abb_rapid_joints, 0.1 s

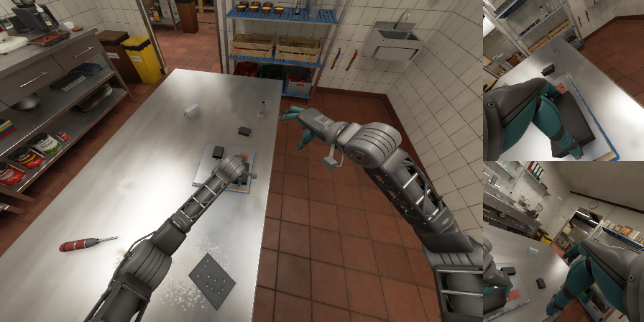R joints 29 55 -15 126 47 -59 24, 570 -241 1106, 47 17 -86, 81 30 50, 96, tips 15 -9 124, 24 103 125, 6 103 125, -10 40 66. L joints 48 0 -56 67 19 -63 35, 628 -87 815, 1 -3 -100, -95 32 -2, 96, tips 15 13 123, 21 -107 124, 4 -104 126, -12 -104 123. Torso joints 325. Base. Head -11 55. Camera 232 -13 1479, 57 -10 -82, -18 -98 0
T_ROB_R: MoveAbsJ [29.0,54.9,-14.5,125.5,47.5,-59.5,24.0], vmax, fine, tool0;
T_ROB_R: g_MoveTo 96.0;
T_ROB_R: Set_thumb [15.3,-8.7,124.1];
T_ROB_R: Set_index [23.8,103.0,125.1];
T_ROB_R: Set_middle [6.5,102.5,125.1];
T_ROB_R: Set_ring [-10.1,40.5,65.8];
T_ROB_L: MoveAbsJ [47.5,0.4,-56.3,67.1,18.6,-63.4,35.4], vmax, fine, tool0;
T_ROB_L: g_MoveTo 96.0;
T_ROB_L: Set_thumb [15.4,13.4,122.5];
T_ROB_L: Set_index [20.6,-106.8,123.6];
T_ROB_L: Set_middle [4.1,-104.0,126.0];
T_ROB_L: Set_ring [-12.5,-104.2,122.6];
Set_torso [325.1];
Set_base [0.0,0.0,0.0];
Set_head [-10.5,55.0];

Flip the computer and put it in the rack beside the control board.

T_ROB_R: MoveAbsJ [28.8,55.0,-14.5,125.7,47.4,-59.5,24.1], vmax, fine, tool0;
T_ROB_R: Set_thumb [15.4,-9.1,123.5];
T_ROB_R: Set_index [23.7,102.9,125.1];
T_ROB_R: Set_middle [6.4,102.7,125.1];
T_ROB_R: Set_ring [-10.1,40.5,65.9];
T_ROB_L: MoveAbsJ [46.0,0.0,-54.9,67.3,17.2,-63.6,34.2], vmax, fine, tool0;
T_ROB_L: g_MoveTo 88.8;
T_ROB_L: Set_thumb [15.1,-41.0,123.3];
T_ROB_L: Set_index [20.4,-83.1,128.3];
T_ROB_L: Set_middle [4.9,-88.3,126.7];
T_ROB_L: Set_ring [-11.5,-97.2,123.6];
Set_head [-10.4,54.9];
